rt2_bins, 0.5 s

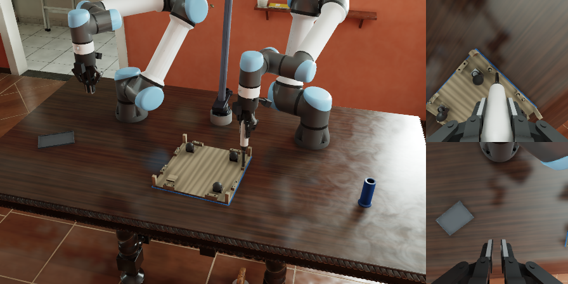R 330 -454 275, 0 0 -100, 9 100 0, 11. L 352 174 191, 2 -3 -100, 77 64 0, 30. Camera 1724 401 1075, -80 -20 -56, -25 97 1

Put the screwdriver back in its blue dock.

0 128 128 128 128 128 128 222 128 128 141 128 128 128 255
